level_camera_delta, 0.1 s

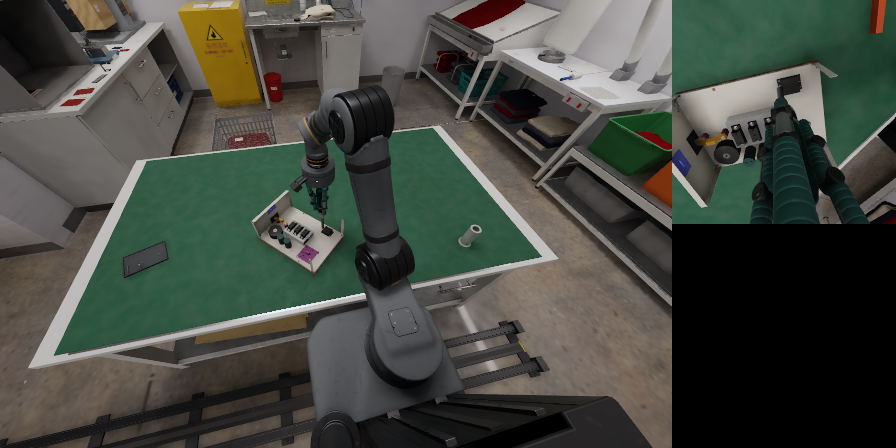R -53 613 534, 0 100 -1, 100 0 -5, 30. Base. Camera 772, 0 80 60, 100 0 0

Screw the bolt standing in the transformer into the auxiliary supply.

R502498498500500500471 B500500500
